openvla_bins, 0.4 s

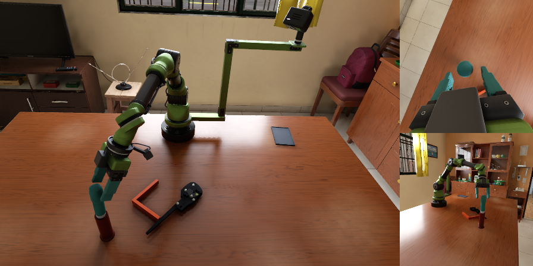R -276 153 720, -44 85 30, -57 -52 64, 68. Camera 797, 5 -79 -61

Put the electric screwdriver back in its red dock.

160 108 139 127 129 129 213
